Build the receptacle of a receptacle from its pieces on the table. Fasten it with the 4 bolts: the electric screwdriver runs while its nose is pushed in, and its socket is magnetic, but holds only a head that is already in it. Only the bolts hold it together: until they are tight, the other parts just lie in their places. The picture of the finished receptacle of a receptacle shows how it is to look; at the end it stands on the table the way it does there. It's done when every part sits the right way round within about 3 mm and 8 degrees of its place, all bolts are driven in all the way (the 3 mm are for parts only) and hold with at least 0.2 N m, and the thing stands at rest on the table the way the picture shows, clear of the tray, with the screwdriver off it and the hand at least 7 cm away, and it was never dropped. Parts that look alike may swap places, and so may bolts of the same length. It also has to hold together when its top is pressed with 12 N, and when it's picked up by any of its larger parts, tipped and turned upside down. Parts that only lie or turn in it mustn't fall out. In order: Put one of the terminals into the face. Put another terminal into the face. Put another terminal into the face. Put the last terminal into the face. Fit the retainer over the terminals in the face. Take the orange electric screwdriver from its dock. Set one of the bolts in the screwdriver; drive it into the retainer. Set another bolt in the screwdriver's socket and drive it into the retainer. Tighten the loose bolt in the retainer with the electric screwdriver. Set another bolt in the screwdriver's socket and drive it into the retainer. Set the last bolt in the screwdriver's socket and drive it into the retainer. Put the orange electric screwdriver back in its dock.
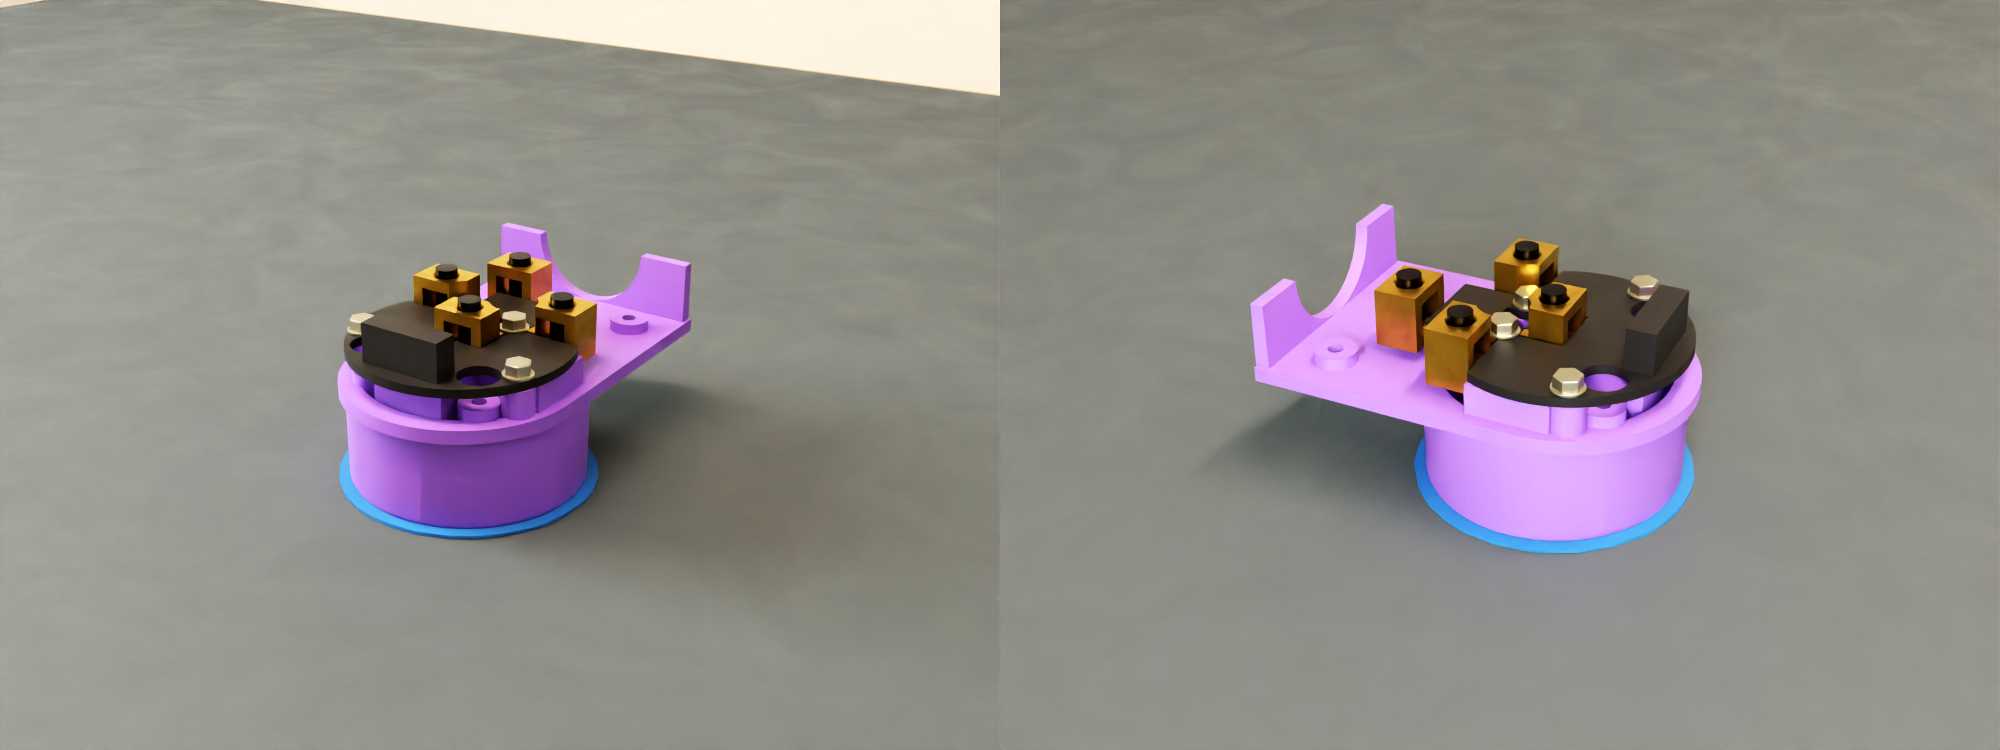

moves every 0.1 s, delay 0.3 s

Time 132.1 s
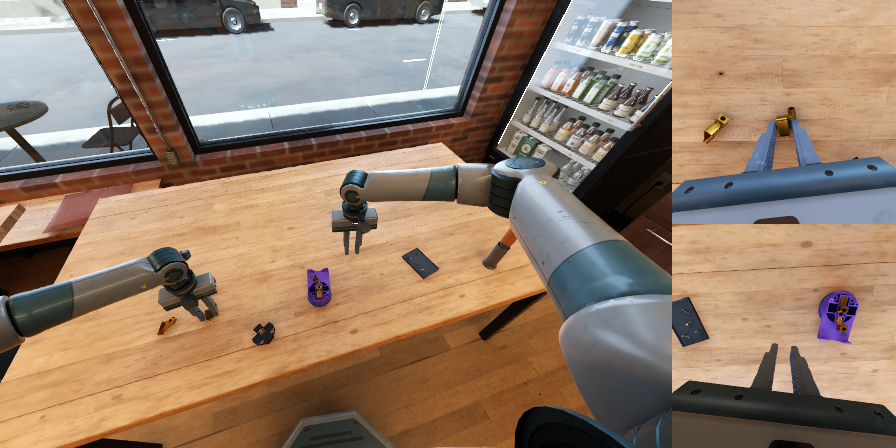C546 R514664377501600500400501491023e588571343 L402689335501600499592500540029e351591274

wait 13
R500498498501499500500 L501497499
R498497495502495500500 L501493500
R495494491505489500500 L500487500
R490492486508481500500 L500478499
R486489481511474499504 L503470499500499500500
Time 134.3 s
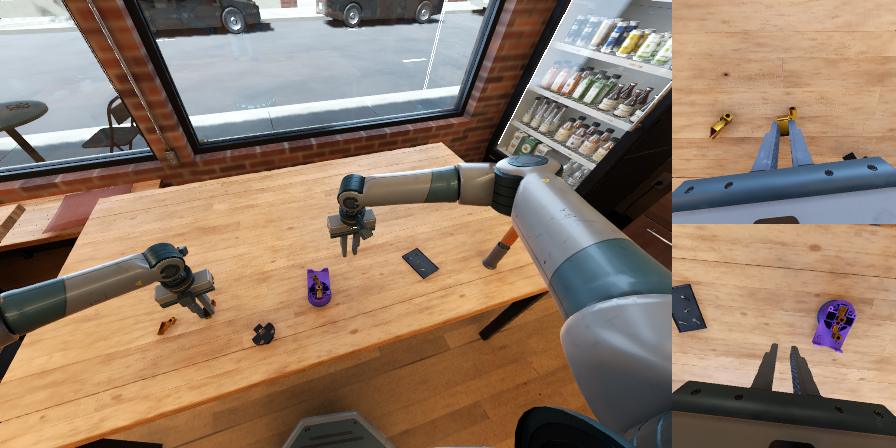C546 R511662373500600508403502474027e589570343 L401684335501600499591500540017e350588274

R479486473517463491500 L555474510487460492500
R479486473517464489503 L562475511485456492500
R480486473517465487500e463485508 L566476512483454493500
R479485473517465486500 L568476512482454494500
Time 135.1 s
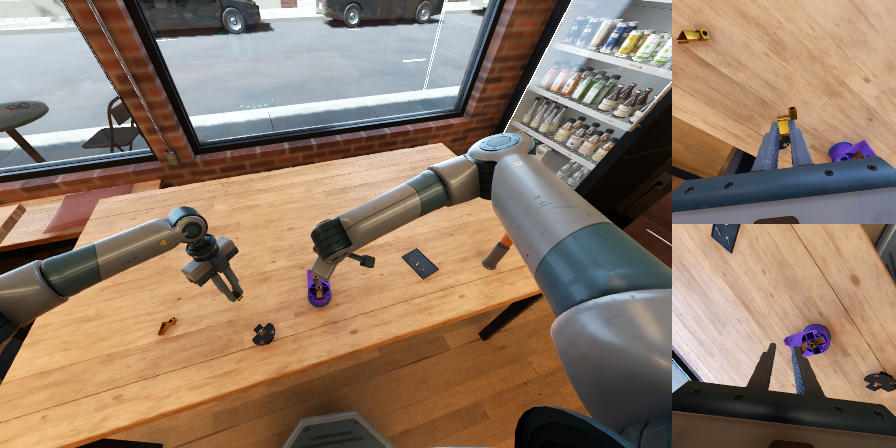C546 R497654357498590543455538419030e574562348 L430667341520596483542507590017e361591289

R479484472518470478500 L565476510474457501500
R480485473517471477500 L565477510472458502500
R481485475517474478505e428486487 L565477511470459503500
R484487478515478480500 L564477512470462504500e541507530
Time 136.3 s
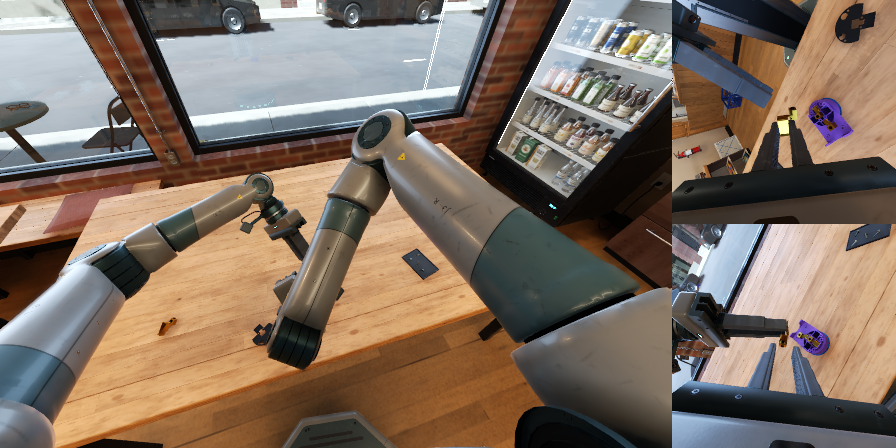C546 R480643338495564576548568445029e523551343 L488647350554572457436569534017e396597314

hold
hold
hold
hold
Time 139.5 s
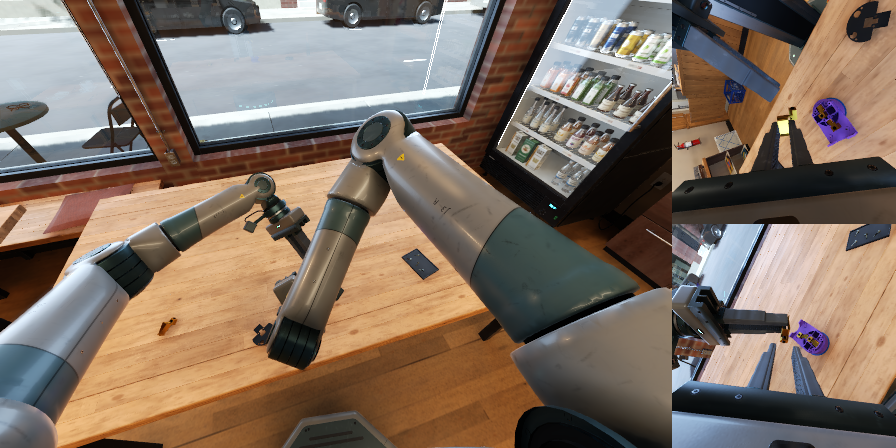C546 R480643338495564576548568445029e523552343 L489647351556571456435570530017e397598315

R499513515
R500509510
R500505506
hold
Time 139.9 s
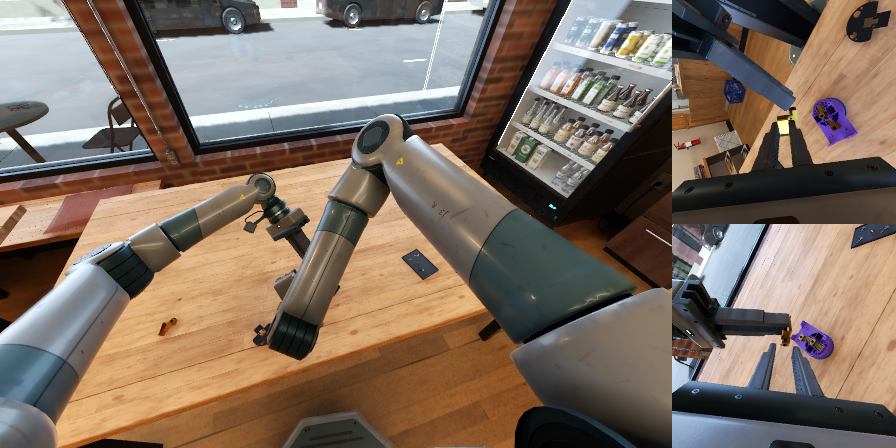C546 R479649344496564577549568446029e523553343 L489648351556571456435570530017e397598315

R501500501
hold
R501499500500500500471
hold
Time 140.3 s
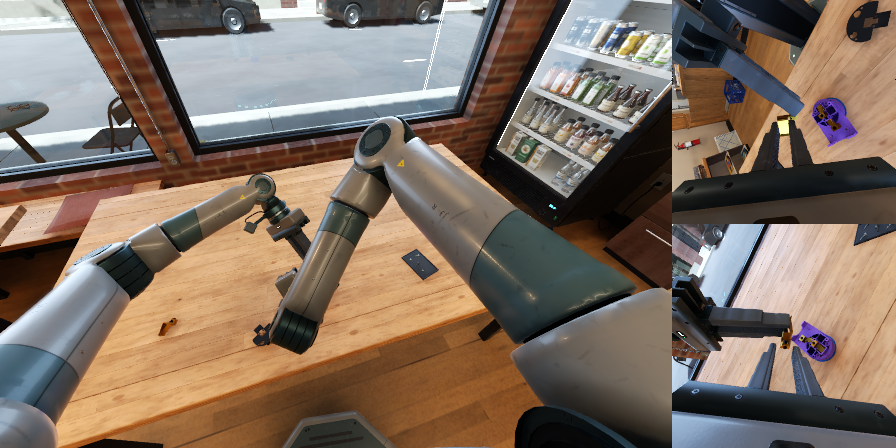C546 R479651346496564577549568446029e524554344 L489648351556571456435570530017e397598315

hold
hold
hold
hold
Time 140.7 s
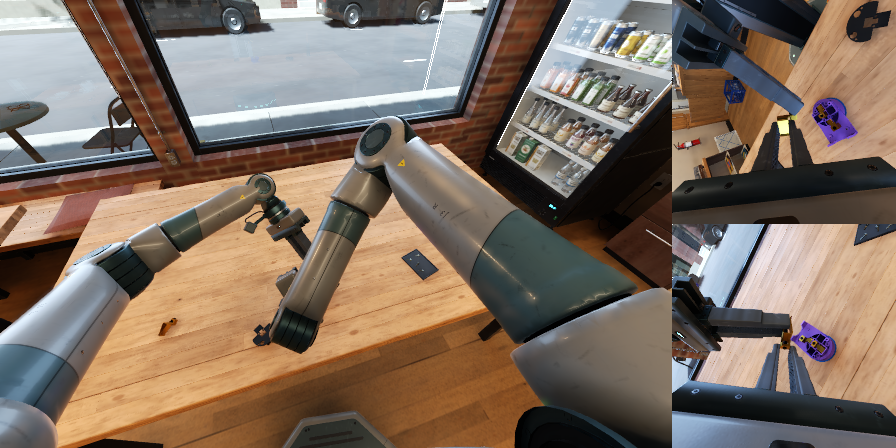C546 R479651346496564577549568446016e524554344 L489648351556571456435570530017e397598315

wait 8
L501499499500500501514
L501499499500500501511
hold
hold
hold
hold
hold
hold
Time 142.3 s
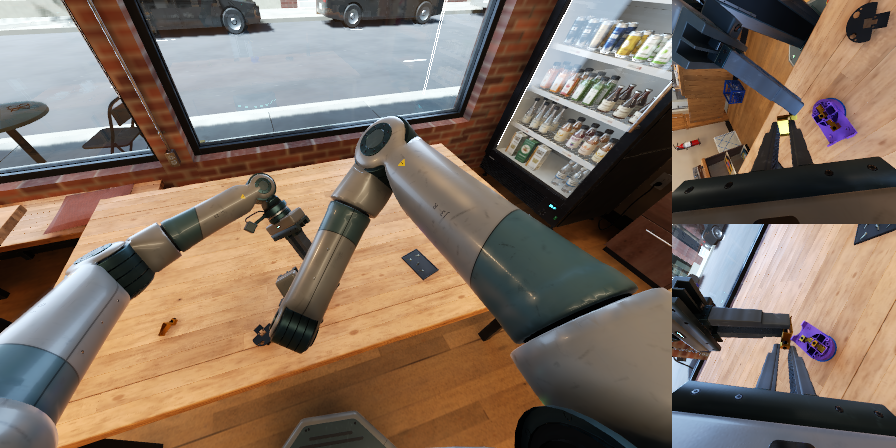C546 R479651346496564577549568446016e525554344 L489648351555571456435570530019e397598315

L499496500
L493489505
L486480510
L480473515
L478470516
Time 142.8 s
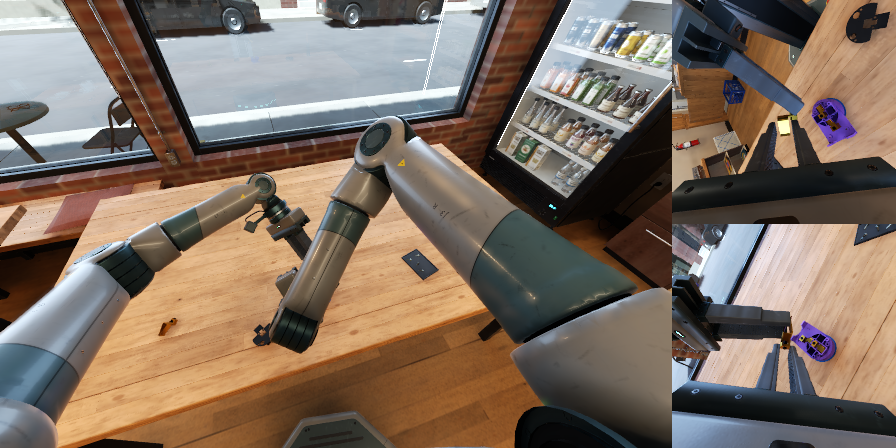C546 R479651346496564577549568446016e524554344 L489647351555571456435569530028e397598315

L481473514
L486480511
L493488506
hold
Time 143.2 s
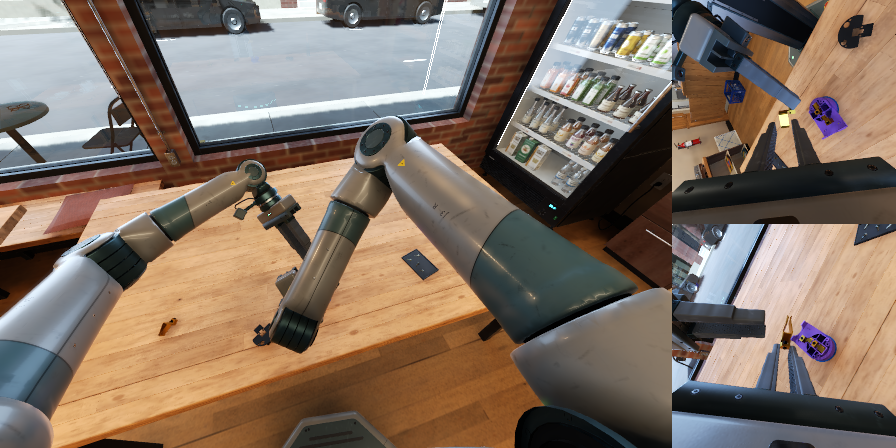C546 R479651346496564577549568446016e524554344 L483639356555571456435569530028e395593316

L500498500500500500500
L501499499
hold
hold
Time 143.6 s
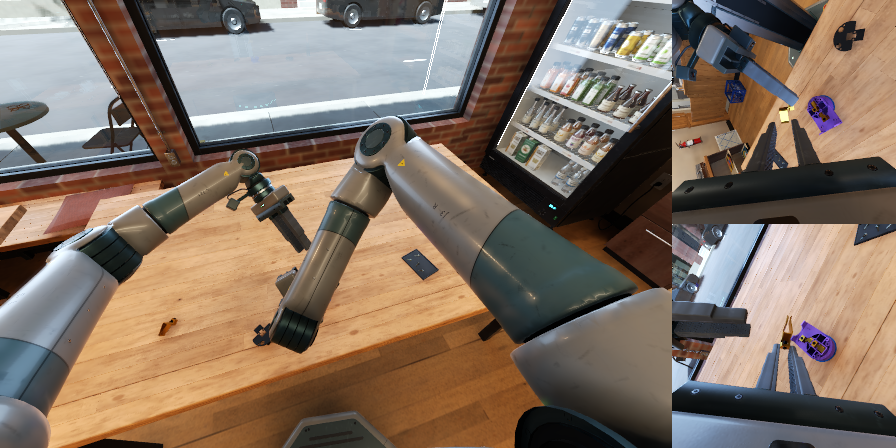C546 R479651346496564577549568446016e524554344 L480635358555571456435570530028e394590317

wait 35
R501500500500502503500
R501500501499506507500
R502502503498512515500
R502503506497519523500
R503506508496525530500
R503507511496530535500e541536506
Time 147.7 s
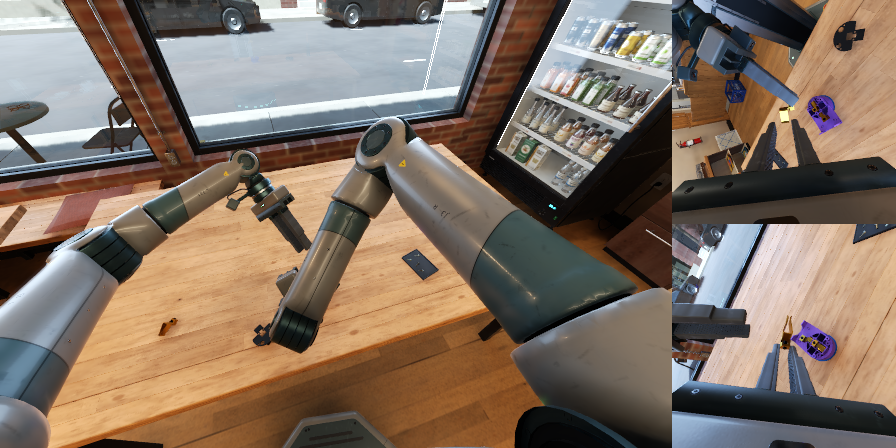C546 R479651346496564577546569445016e525555344 L480635358555571456435570530028e394590317

R504507511496533538500
R503507511496534540500
R504508510495535540500e542543497
R503508510495535540500
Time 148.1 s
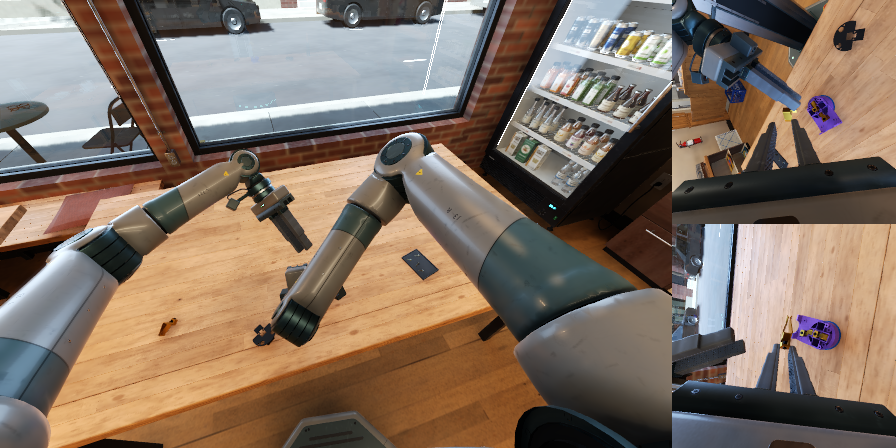C546 R479653349496566575509575435016e536564346 L480635358555571456435570530028e394590317

R503507510495535539500
R503507510495535539500e535543488
R503507511496536538500
R503508511496535538500
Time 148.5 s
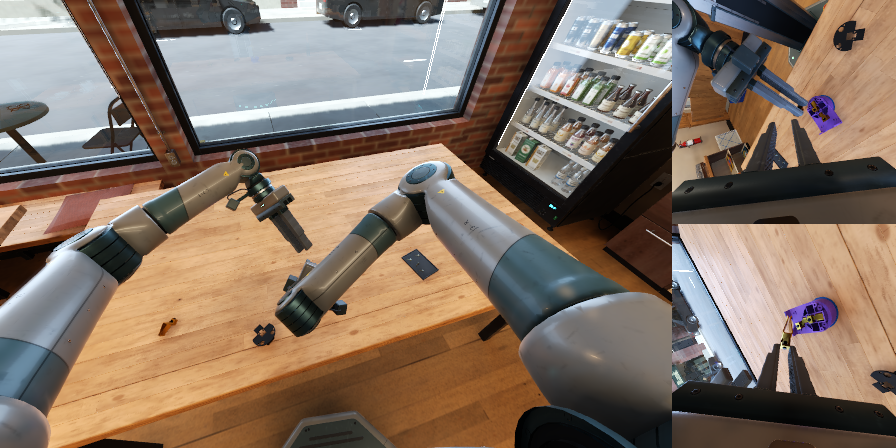C546 R480656352495568573452563439016e549578345 L480635358555571456435570530028e394590317

R503510510496532534500e525538483
R503512508496527529500
R502515506497519520500
R501517503498512513500
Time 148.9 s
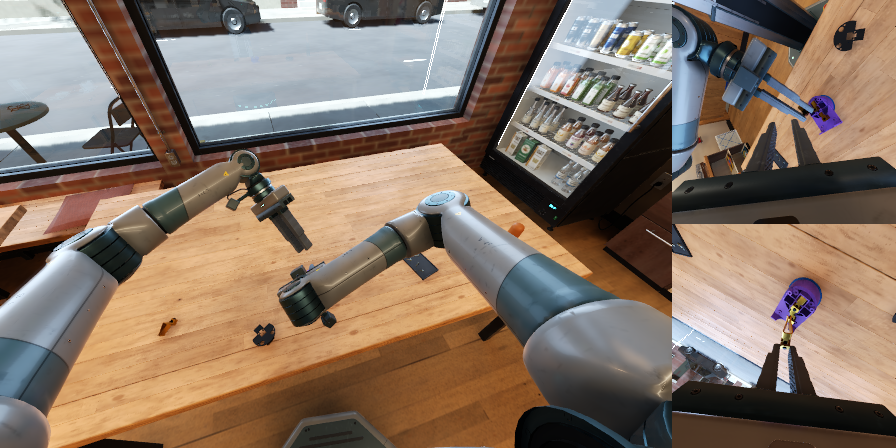C546 R481658356495570572411529465016e559592341 L480635358555571456435570530028e394590317

R500516500
R501512500
R501508499
hold
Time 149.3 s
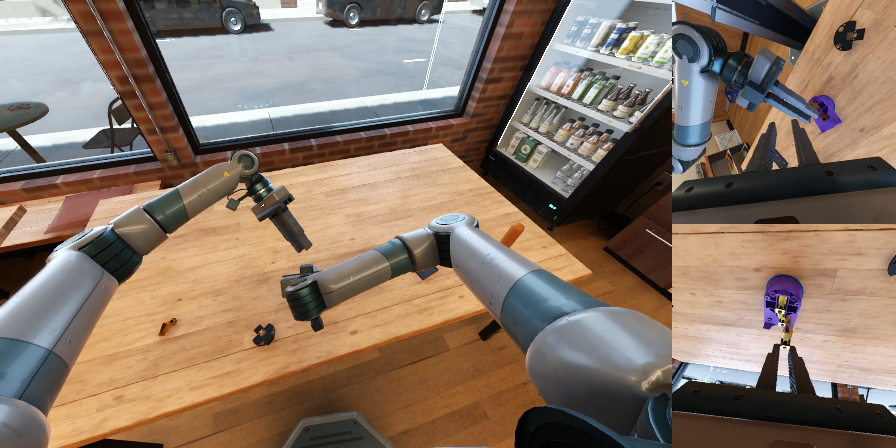C546 R481663358494571570401503489016e565602336 L480636358555571456435570530028e394590317

hold
hold
hold
hold
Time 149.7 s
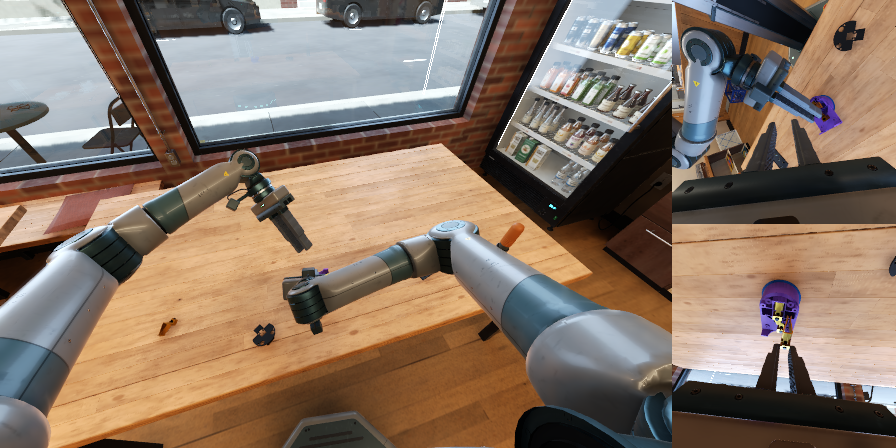C546 R481667359494571570400500491016e565605334 L480636358555571456435570530028e394590317

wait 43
R500500499
R499501499
R499503498
R499503498
R500503499
R500503499
Re498498501
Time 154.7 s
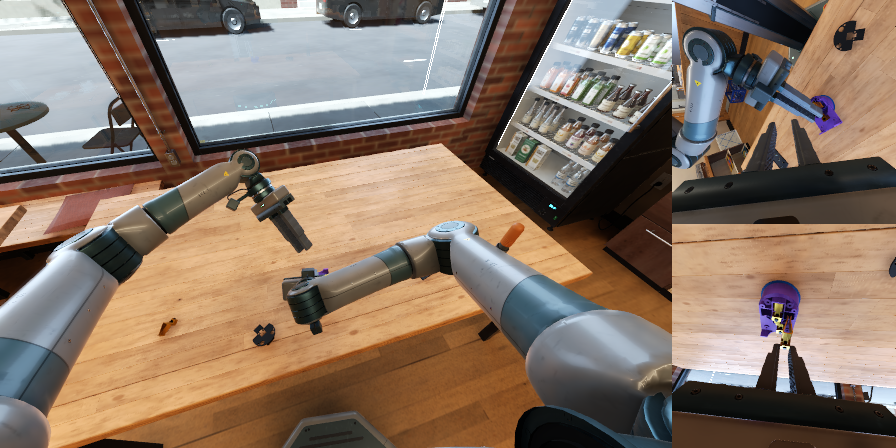C546 R481667359494571570400501491016e565605334 L480636358555571456435570530028e394590317

R501502499
R501501499
R501502499
R501502499
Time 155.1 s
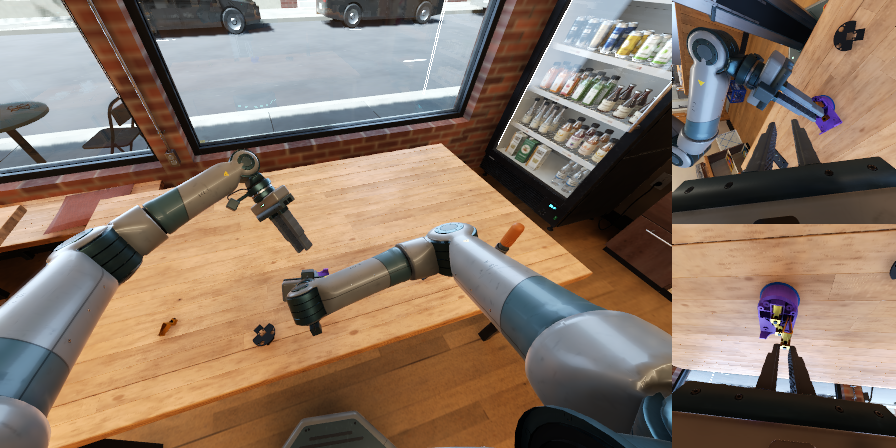C546 R481669359494571570400501491016e565606334 L480636358555571456435570530028e394590317

R501504499
R501505499
R501506499
R501506499
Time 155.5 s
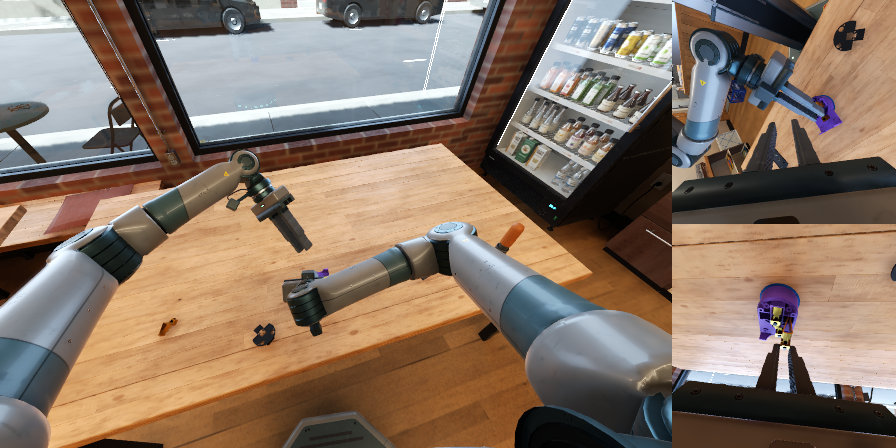C546 R481670359494571570400501491016e565605334 L480636358555571456435570530028e394590317

R501506499
R501507499
R501507500
R500506500
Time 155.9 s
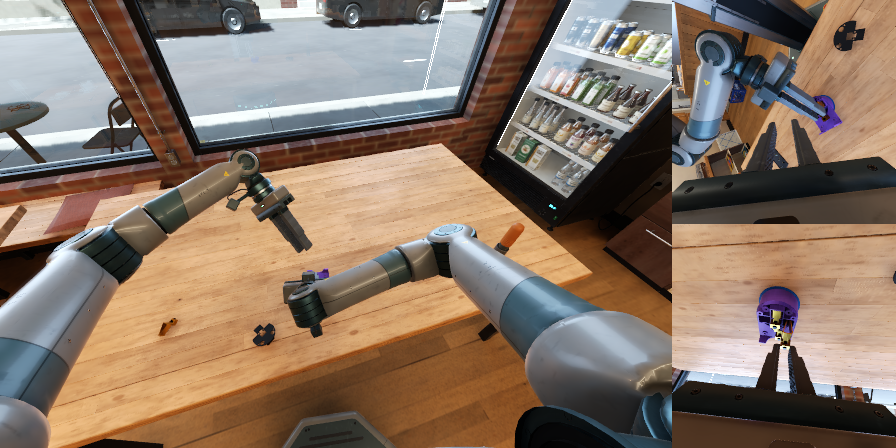C546 R481672359494571570400501491016e565607333 L480636358555571456435570530028e394590317

R500506500
R500506499
R500507498
R500506498
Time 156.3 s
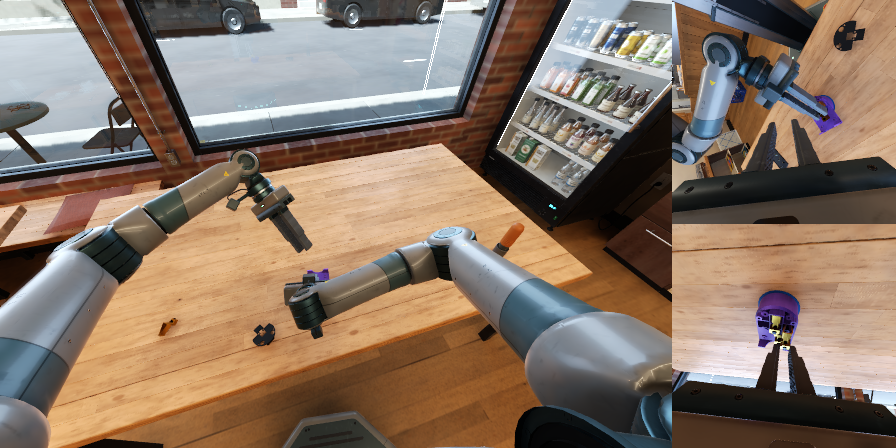C546 R481674359494571570400501491016e565608332 L480636358555571456435570530028e394590317

R500505499
R500503499
R500502499e497498502
R500502499
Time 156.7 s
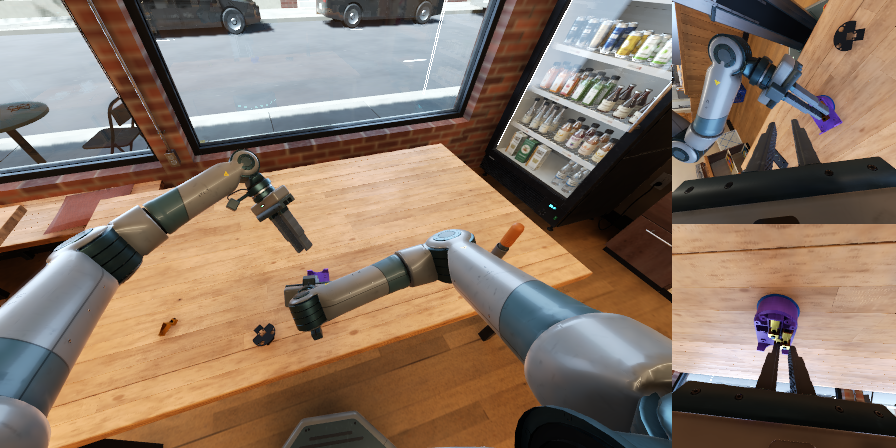C546 R481677359494571570400501491016e565609332 L480636358555571456435570530028e394590317

R500502500
R501502499
R501502499
R501499499
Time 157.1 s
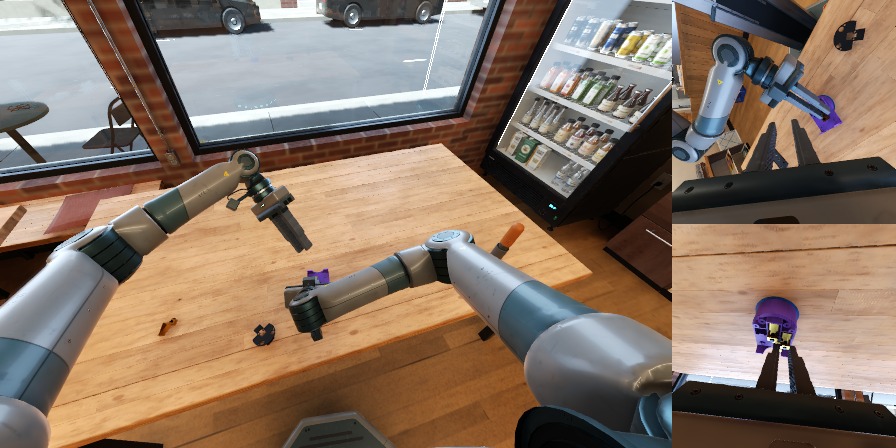C546 R481678359494571571400500491016e564609332 L480635358555571456435570530028e394590317

hold
hold
hold
hold
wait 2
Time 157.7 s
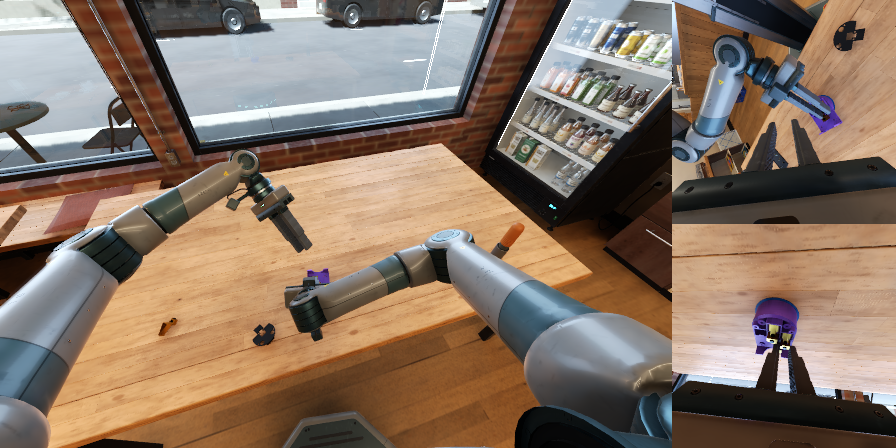C546 R481678359494571570400500491016e564609332 L480635358555571456435570530028e394590317

hold
R500498499501500500515
R500498499501500500507
R500497499
hold
R501494500
R501489500
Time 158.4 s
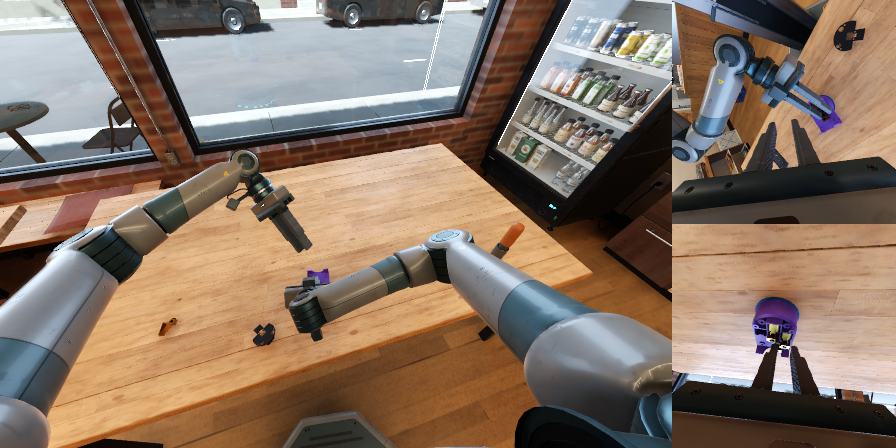C546 R481678359494570571400501491023e564609332 L480635358555571456435570530028e394590317

R501480499
R500471499
R500466499e499483510
R500464499
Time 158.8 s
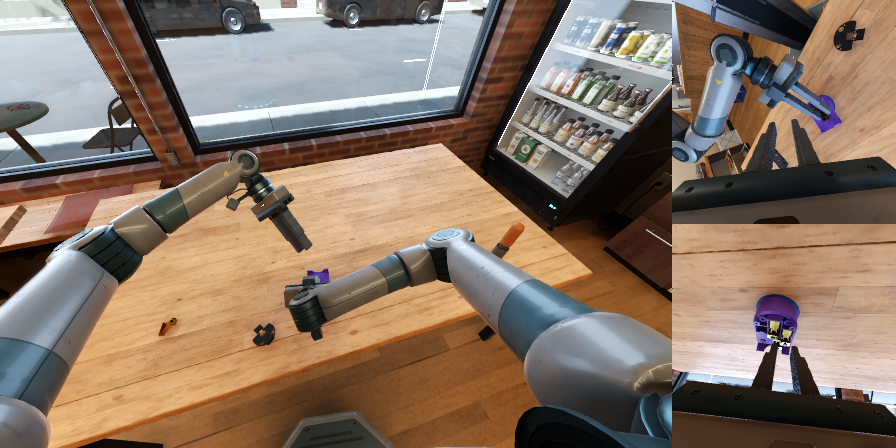C546 R481676359494570571400501491023e564609332 L480635358555571456435570530028e394590317

R501471498
hold
R501492499
hold
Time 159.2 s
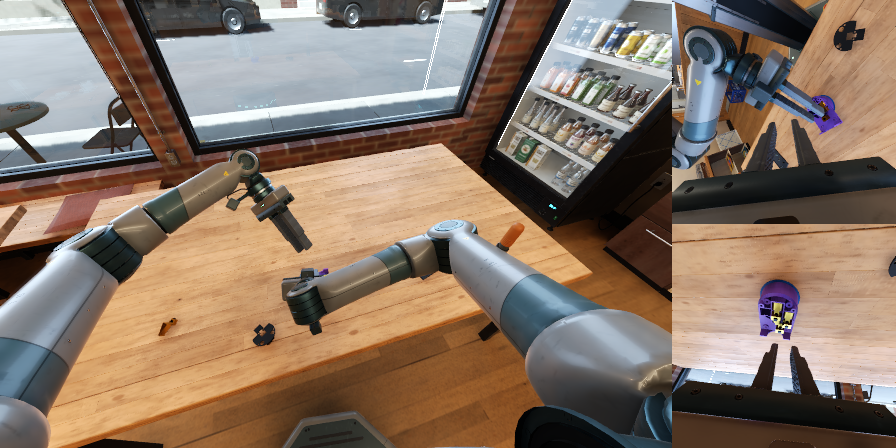C546 R481666359494570571400500491023e565604335 L480635358555571456435570530028e394590317

hold
hold
hold
hold
hold
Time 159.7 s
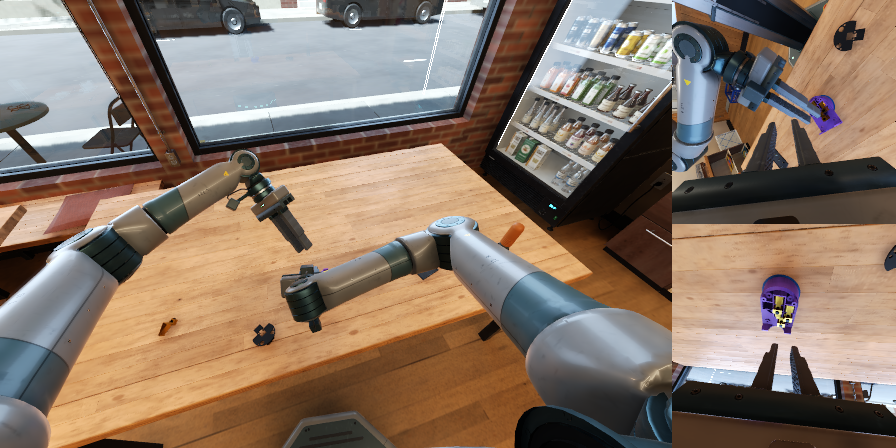C546 R481663359494570571400501491023e565603336 L480635358555571456435570530028e394590317

hold
hold
hold
hold
R501499499
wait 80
R502494498498497497500 L496501497501500501500
R504487497495492495504 L489504496501500502500
R507474494491484490500 L476509491502500505500
R511462491487475485500e522446522 L464514487503500507500
R514450488483467482500 L452519484505500509500
R516442486481460480500 L444522482506499510500
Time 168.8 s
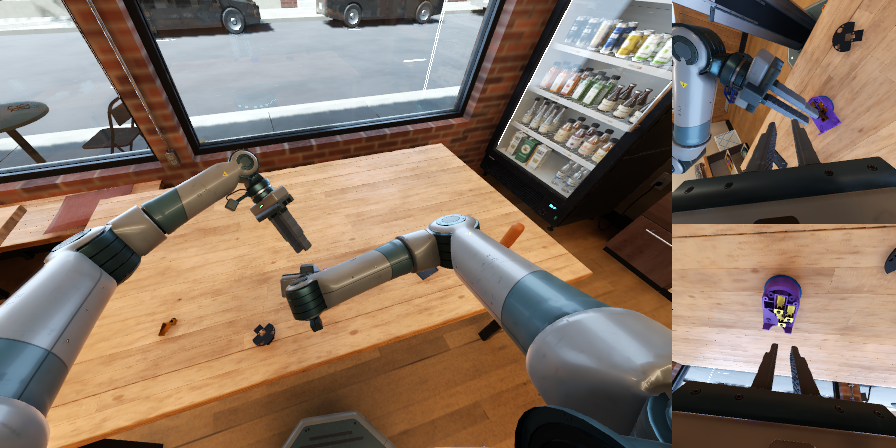C546 R481662358494572569401503488023e565601336 L478636358555572457434569530028e393590317

R517438484480456482500e539413517 L440523481506499511500
R517437484480453484500 L439522480506499511500
R517436484480452487500 L440523481506500511500
R517436484481451490500 L439524481506500512500
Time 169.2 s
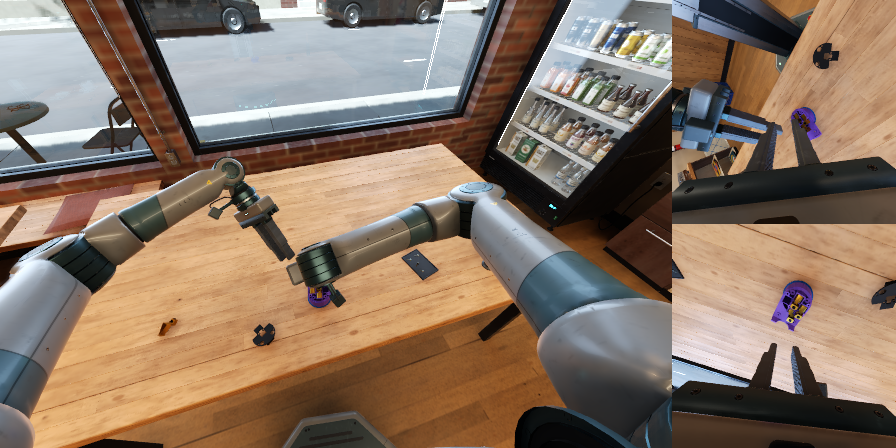C546 R485648355488584553412515456027e574582343 L465642354548578461428561533028e383589311

R515442486483455494500 L438524481506500512500
R513451488485462497505 L437524480506499512500
R509465492489473499500 L437523480506499511500
R506479495493484500500 L437522481506499511500
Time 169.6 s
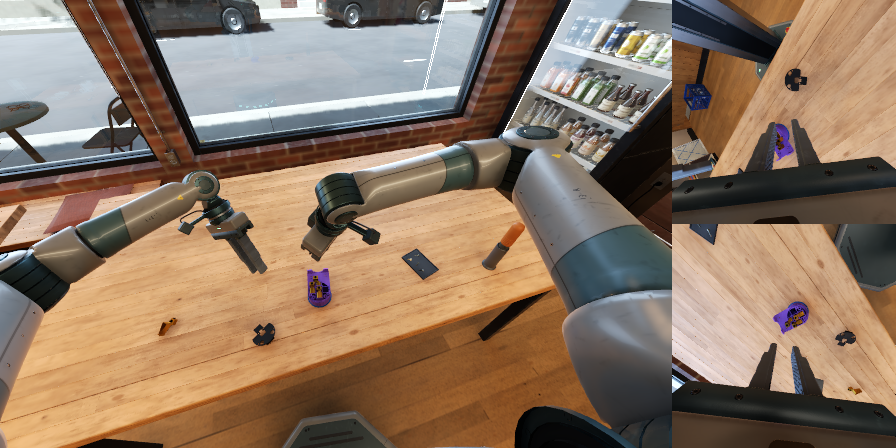C546 R491628351482595525449513415027e586555345 L445649348539586467421550537028e369588301

R503490497497492500497 L437523482506499511500
L437524482506499512500
L438523481506500512500
L439523480506500512503
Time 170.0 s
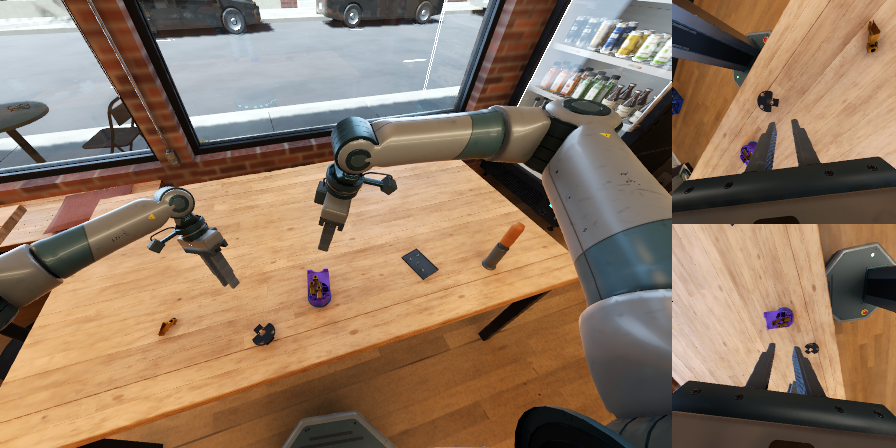C546 R494615348479598505483501402032e593546344 L424657343528592474415537539028e358586289

L440523480507499512500
L440524481507499511496
L442524481507499511500
L444522482506499510500
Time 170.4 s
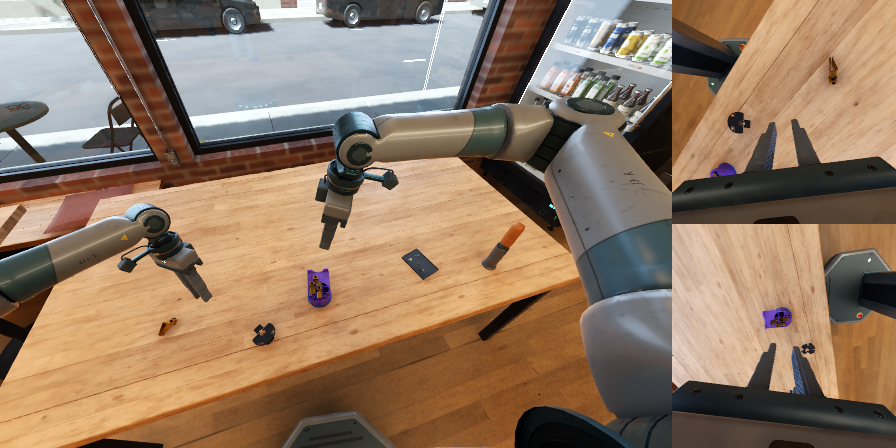C546 R494614348479598503486500401029e594546343 L403665337516597480411523540031e350584278

L452519485506499509500e489493476
L461515488505499508500
L474510491
hold
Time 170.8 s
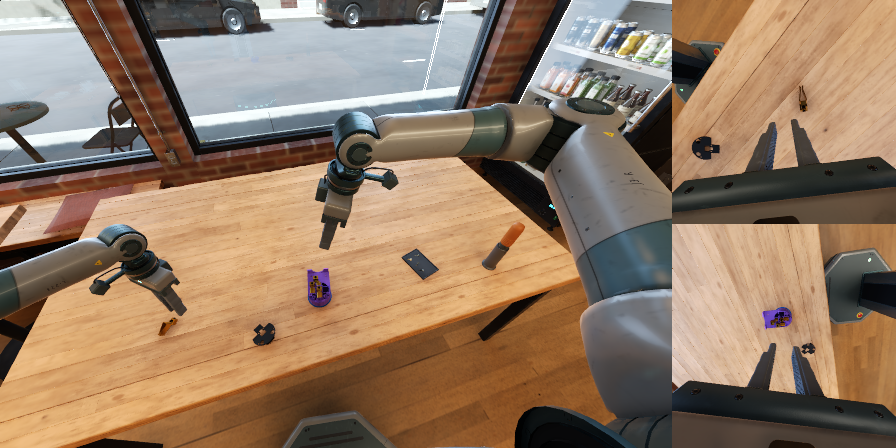C546 R494614348479598503485500401029e594546344 L384673331504599488409509540027e344582266

hold
hold
hold
hold
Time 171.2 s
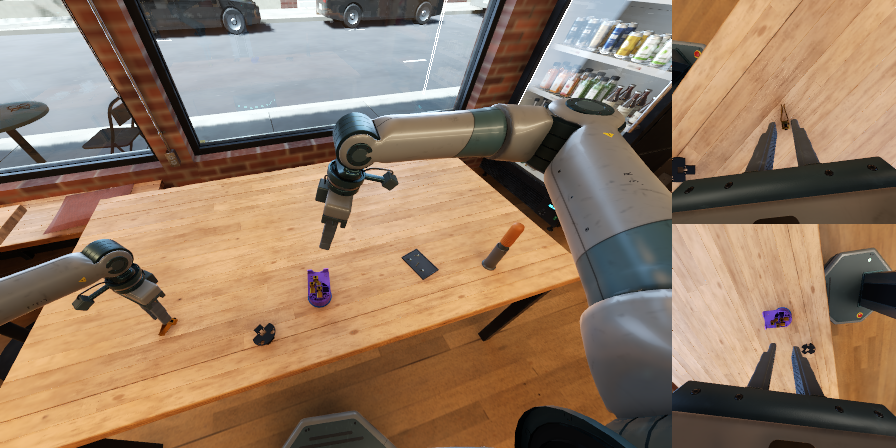C546 R494614348479598503485500401029e594546344 L373678328498600492408501540027e342580261

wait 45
L501503499500501500500
L501508499
L502516498
L502521498501501501500
L502523498
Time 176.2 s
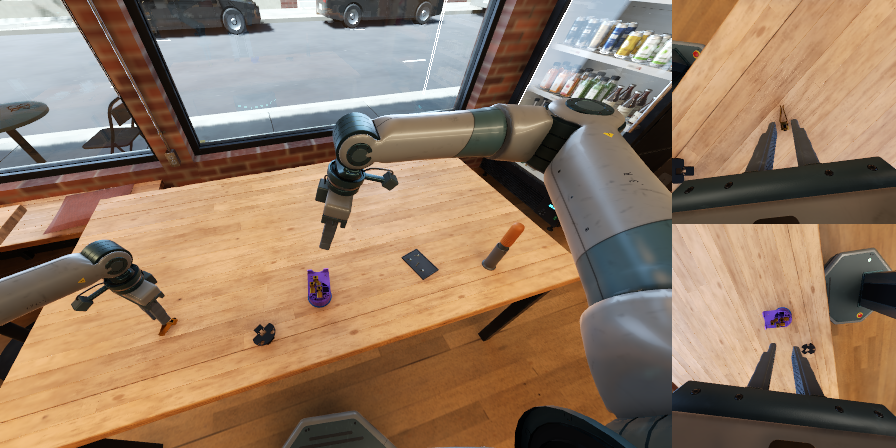C546 R494614348479598503485500401029e594546344 L373678328498600492408501540027e342580261

L500521498
L500515498
L501510498
hold
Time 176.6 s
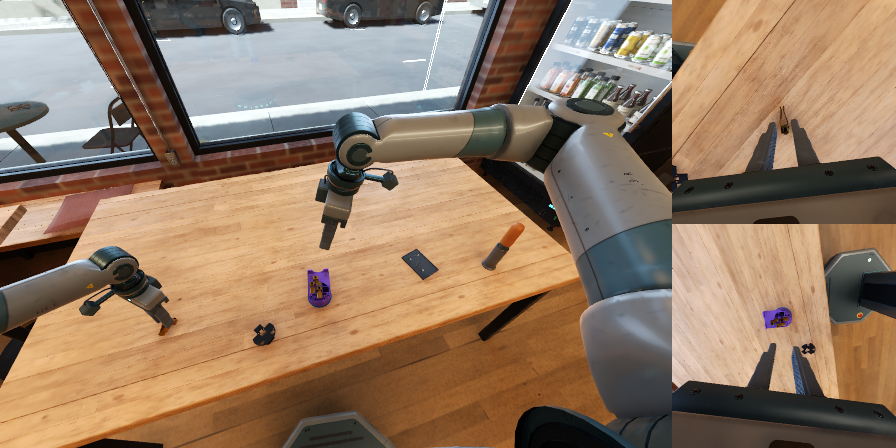C546 R494614348479598503485500401029e594546344 L373685328497600493409501541027e343583262

hold
hold
L501499500500501500473
hold
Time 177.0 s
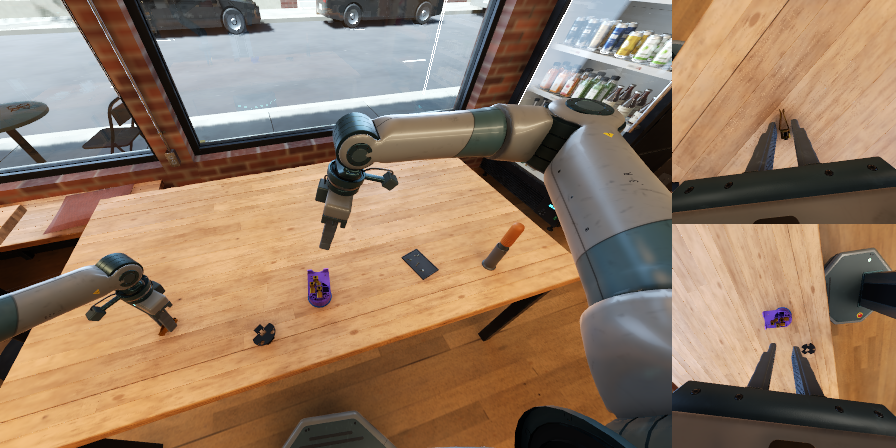C546 R494614348479598503485500401029e594546344 L373689328497600493409500541027e344585262

hold
hold
hold
hold
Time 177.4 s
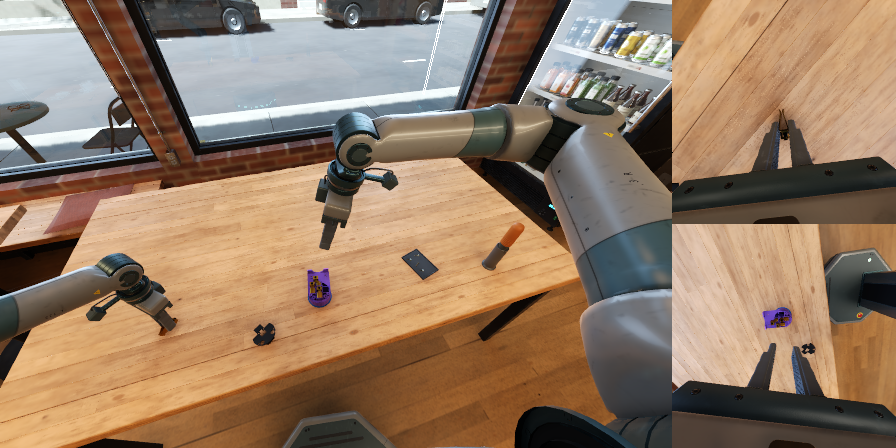C546 R494614348479598503485500401029e594546344 L373689328497600493409500542016e344586262

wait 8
L501499499
hold
hold
R501501499 L501498499
R500506499 L501495499
R498513500 L501489499
R496525500 L500480500
R493535501 L501473500500500499500
R493539501 L507467501500502497500
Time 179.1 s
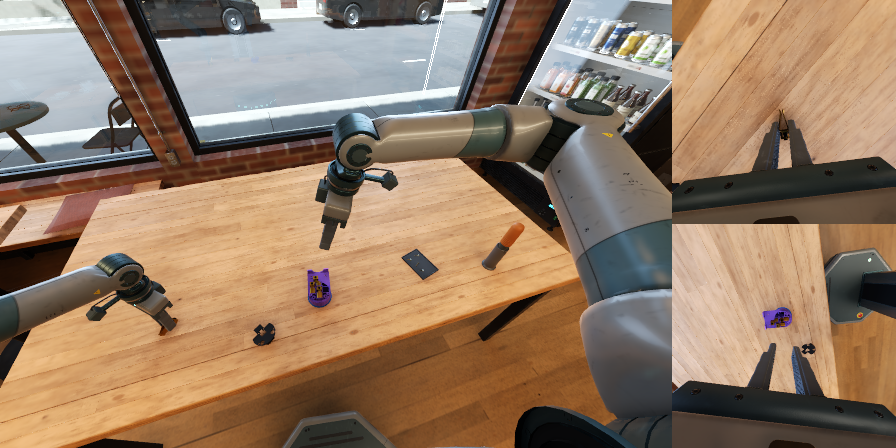C546 R494615348479598504485500401029e594547344 L373689328497600493409500542016e344585262

R493535501 L515465502500504495500
R495525500 L529468504499509491500
R497515499 L543473507499513486500
R499507500 L555478509500517482500
